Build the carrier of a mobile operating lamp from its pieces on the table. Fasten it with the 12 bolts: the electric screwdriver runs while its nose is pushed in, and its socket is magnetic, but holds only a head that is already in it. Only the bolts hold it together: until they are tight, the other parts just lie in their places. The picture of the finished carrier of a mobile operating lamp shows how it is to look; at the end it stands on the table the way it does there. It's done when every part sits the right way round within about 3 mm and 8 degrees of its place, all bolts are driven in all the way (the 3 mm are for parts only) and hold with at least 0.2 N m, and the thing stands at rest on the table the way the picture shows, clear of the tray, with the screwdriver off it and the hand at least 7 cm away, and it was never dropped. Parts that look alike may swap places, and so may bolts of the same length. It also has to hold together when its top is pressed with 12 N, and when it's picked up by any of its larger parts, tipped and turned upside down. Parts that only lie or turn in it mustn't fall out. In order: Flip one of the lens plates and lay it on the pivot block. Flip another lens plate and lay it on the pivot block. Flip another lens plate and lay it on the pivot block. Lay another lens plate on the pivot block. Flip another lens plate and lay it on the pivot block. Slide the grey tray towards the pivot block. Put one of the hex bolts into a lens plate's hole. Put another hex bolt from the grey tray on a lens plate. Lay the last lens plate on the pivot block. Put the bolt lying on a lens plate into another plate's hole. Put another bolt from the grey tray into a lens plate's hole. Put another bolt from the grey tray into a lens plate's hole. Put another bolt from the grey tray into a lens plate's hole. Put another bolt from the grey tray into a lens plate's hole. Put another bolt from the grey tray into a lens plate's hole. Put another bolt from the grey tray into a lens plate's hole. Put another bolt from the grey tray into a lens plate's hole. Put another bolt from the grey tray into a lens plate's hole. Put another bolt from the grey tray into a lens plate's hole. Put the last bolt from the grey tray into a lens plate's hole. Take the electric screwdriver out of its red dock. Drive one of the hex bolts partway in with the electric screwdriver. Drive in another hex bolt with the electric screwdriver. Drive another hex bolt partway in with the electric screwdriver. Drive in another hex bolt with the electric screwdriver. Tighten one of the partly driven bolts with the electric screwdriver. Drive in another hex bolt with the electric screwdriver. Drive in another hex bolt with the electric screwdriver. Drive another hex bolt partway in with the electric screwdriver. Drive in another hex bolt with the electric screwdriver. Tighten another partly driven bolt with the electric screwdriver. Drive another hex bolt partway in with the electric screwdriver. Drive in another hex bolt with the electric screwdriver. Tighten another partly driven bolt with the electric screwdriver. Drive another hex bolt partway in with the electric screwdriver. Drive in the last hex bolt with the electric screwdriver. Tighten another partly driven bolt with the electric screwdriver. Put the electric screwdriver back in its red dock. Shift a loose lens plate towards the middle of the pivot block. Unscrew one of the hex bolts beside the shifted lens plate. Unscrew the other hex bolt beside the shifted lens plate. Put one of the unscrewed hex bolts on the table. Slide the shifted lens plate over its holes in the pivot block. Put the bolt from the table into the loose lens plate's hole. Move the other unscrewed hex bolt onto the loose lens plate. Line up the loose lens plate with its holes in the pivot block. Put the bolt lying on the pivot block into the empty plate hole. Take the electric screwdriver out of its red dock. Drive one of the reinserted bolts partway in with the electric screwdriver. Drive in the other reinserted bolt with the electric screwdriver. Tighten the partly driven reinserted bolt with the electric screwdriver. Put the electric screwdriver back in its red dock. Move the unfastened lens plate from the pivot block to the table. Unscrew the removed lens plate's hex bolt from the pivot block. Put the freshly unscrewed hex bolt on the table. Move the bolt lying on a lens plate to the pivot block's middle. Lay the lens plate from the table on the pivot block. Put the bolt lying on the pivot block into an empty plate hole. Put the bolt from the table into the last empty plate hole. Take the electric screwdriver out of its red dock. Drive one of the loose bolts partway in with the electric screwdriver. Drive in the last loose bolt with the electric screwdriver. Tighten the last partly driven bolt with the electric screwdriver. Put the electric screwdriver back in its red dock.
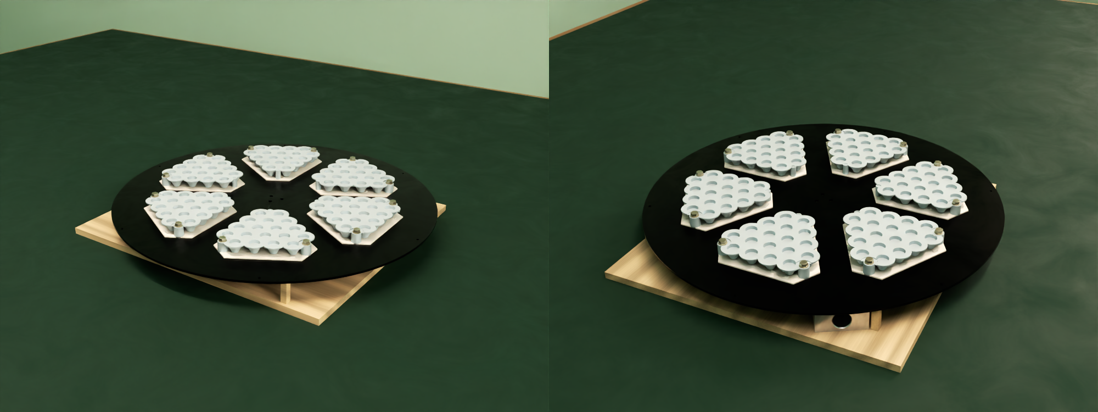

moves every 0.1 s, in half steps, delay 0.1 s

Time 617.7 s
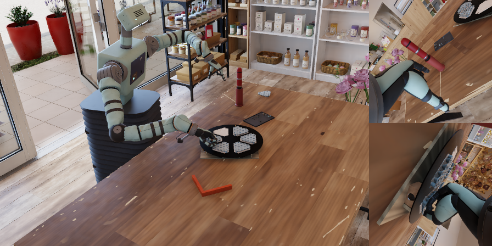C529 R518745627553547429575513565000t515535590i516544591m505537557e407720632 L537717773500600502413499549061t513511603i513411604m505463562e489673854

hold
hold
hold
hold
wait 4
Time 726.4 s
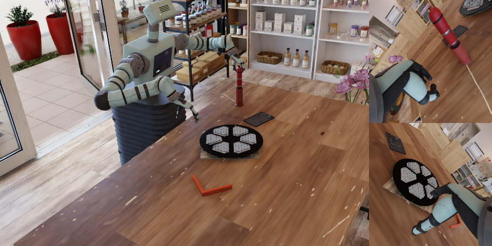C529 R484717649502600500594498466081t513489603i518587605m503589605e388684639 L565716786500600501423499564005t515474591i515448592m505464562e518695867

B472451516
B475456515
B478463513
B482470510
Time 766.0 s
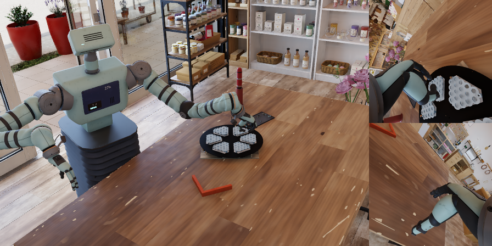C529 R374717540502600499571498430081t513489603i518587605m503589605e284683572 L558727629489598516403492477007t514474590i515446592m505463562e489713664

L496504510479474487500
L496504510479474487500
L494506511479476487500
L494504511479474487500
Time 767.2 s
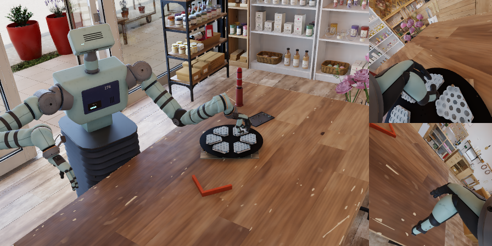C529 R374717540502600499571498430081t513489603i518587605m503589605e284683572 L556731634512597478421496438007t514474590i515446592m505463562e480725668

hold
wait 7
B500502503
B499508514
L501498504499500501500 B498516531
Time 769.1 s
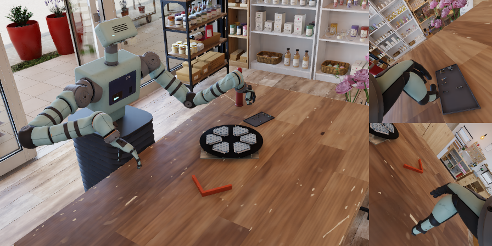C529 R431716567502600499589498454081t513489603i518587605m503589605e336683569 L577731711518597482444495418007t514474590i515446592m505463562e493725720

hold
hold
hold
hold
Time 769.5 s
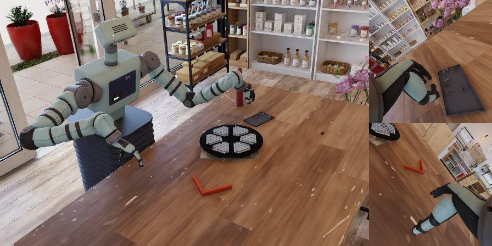C529 R430717565502600500589498455081t513489603i518587605m503589605e336683569 L576730710518597483444496417007t514474590i515446592m505463562e493725720

hold
hold
hold
hold
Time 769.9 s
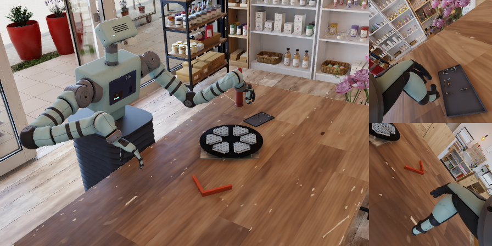C529 R431717566502600499589498455081t513489603i518587605m503589605e336683569 L576730710518597483444496417007t514474590i515446592m505463562e493725720

hold
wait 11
L499502501
L500518500
L499536499
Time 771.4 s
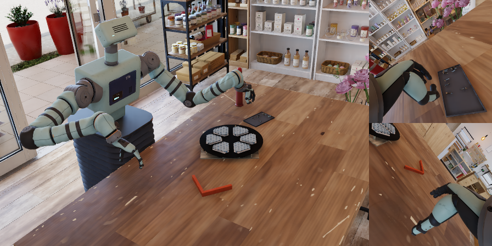C529 R430717566502600499589498454081t513489603i518587605m503589605e336683569 L576731710518597483444496417007t514474590i515446592m505463562e493725720

L496560496
L496570496499502499500
L494556500
L496532501
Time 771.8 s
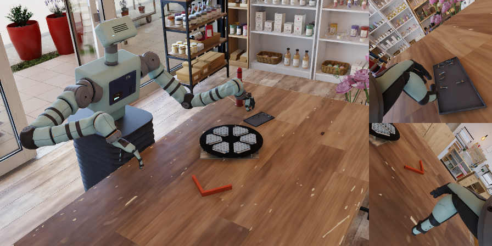C529 R431717566502600500589498454081t513489603i518587605m503589605e336683569 L576745709518597482443496418007t514474590i515446592m505463562e489729724

L499512501
hold
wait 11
L499498501
L500500500
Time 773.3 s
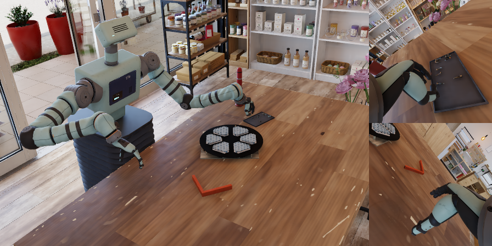C529 R431717566502600499589498454081t513489603i518587605m503589605e336683569 L576748709518597482443496418007t514474590i515446592m505463562e489730724

L503504500
L504504499e508494506
L506504497
L504504499
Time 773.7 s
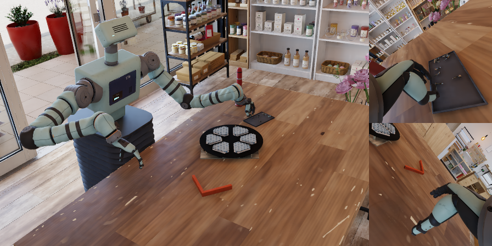C529 R431717566502600500589498454081t513489603i518587605m503589605e336683569 L576749708518597482443496418007t514474590i515446592m505463562e490729725

L504504499
L504504499500502500500
L503504500
L500504500
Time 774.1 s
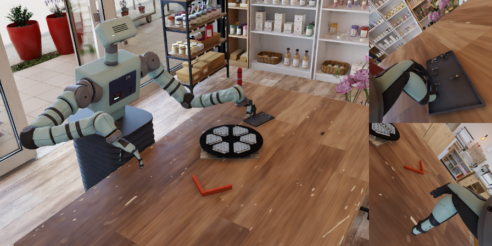C529 R431717566502600499589498454081t513489603i518587605m503589605e336683569 L578751707518597482442496418007t514474590i515446592m505463562e490728725

L499506501
L499506501
L499508501
L499510501
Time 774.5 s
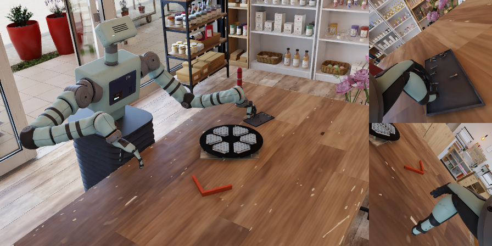C529 R431717566502600499589498454081t513489603i518587605m503589605e336683569 L578753707518597482442496418007t514474590i515446592m505463562e490729726

L499508501
L499496501
hold
hold
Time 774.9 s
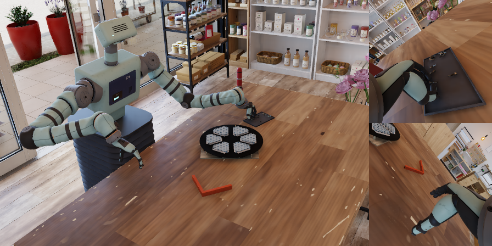C529 R430717566502600500589498454081t513489603i518587605m503589605e336683569 L578754707518597482442496418007t514474590i515446592m505463562e490729726

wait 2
L499498501
hold
L500500500
L500502500t500498500i500502500
L499502501i500502500
Lt500496499i500504499m500500498
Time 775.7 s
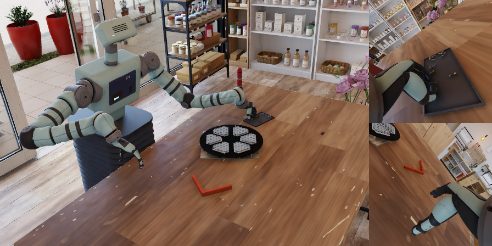C529 R430717566502600499589498454081t513489603i518587605m503589605e336683569 L578754707518597482442496418005t514473590i515448591m505463562e490729726

Lt501494498i501505498m500500497
hold
Li501503499m500500497
Lt500497499i500502500
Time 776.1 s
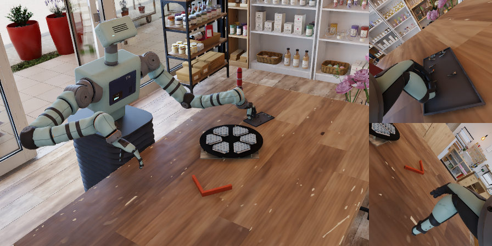C529 R431717566502600500589498454081t513489603i518587605m503589605e336683569 L578754707518597482442496418000t515468588i516452589m505463559e490729726

Li500502500m500500497
Lt500498500i500502500
Lt500498500i500502500m500500497
hold
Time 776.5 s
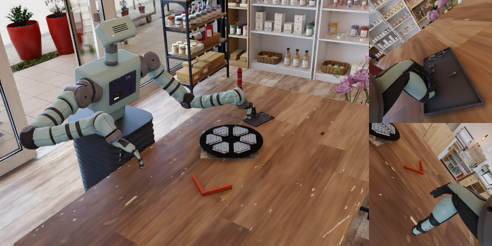C529 R430717566502600499589498454081t513489603i518587605m503589605e336683569 L578754707518597482442496418000t515466588i516454589m505463556e490729726

Lt500499500i500501500m500499498
Lt500498500i500502500
hold
hold
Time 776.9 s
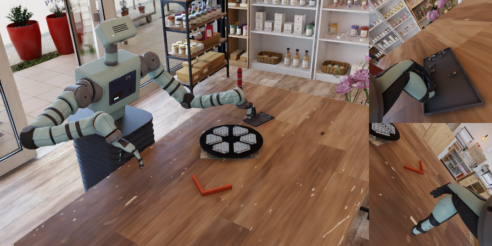C529 R430717566502600499589498454081t513489603i518587605m503589605e336683569 L578754707518597482442496418000t515466589i516454590m505462554e490729726

Lt500497499i500503499
hold
Lt500496499
Lt501496498i501504498
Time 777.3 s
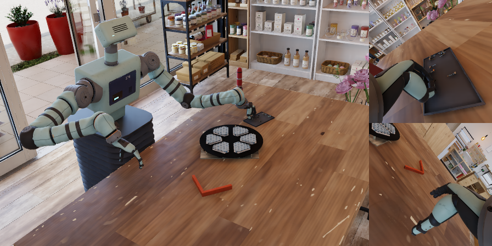C529 R430717566502600500589498454081t513489603i518587605m503589605e336683569 L578754707518597482442496418000t515466589i516454590m505462554e490729726

Lm500500499
hold
hold
hold
L500498500t500497499i500503499
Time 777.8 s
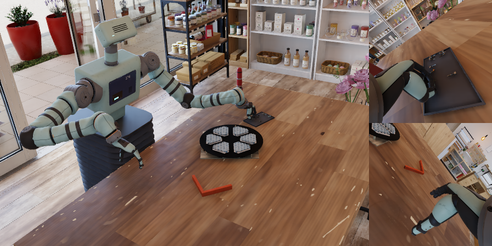C529 R430717566502600500589498454081t513489603i518587605m503589605e336683569 L578754707518597482442496418000t515466589i516454590m505462553e490729726

L501494501t500498499
L500488503501502501500i500502500
L500482503503504503500m500500501
L500482500504506504500t500499500i500501500m500500502
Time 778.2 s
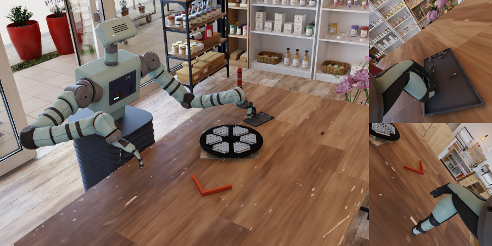C529 R431717566502600499589498454081t513489603i518587605m503589605e336683569 L578753707517597483441496419000t515466589i516455591m505462553e490728725

L501486501507510507500
L501490501508514509500m500500502
L501492501508514509500t500498499
L500492503508514509500
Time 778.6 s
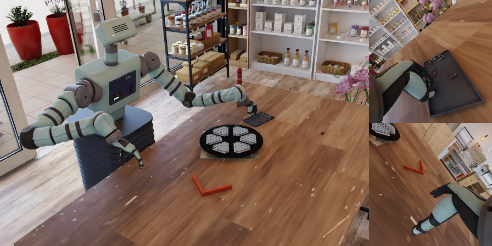C529 R431717566502600499589498454081t513489603i518587605m503589605e336683569 L579751707510599487435496424000t515466590i516454591m505463555e493726725

L500490503508514509500m500501501
L500490500508512509500
L501490499508512509500m500500501
L501492501510514510500
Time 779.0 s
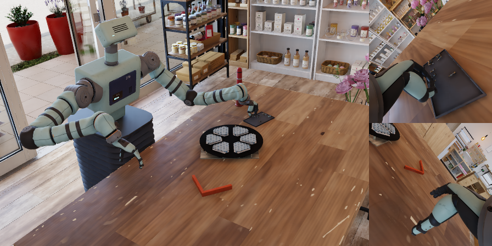C529 R431717566502600499589498454081t513489603i518587605m503589605e336683569 L579749707502600493428497431000t515466590i516454591m505463556e495724725

L501492501508514511500m500500501
L500492500507514510500
L499492501508514509500
L499490501508514509500
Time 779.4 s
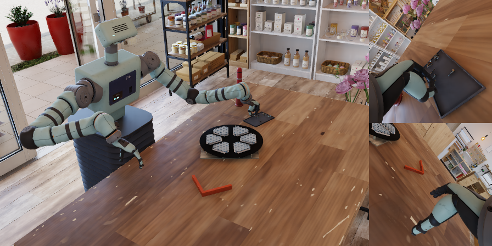C529 R431717566502600499589498454081t513489603i518587605m503589605e336683569 L579748707494600500421495439000t515466590i516454591m505463557e497721724

L501490501508514509500
L503490500508512509500
L501490499508512509500
L500492500508514509500
